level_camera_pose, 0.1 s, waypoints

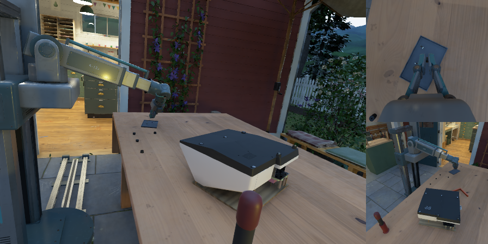R -164 344 1338, -32 77 55, 86 0 51, 6. Base. Camera 1163, 3 26 96, 100 -10 0
R459586584468577555586500551006 B500500500

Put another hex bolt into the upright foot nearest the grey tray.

R462583572479592534585500553005
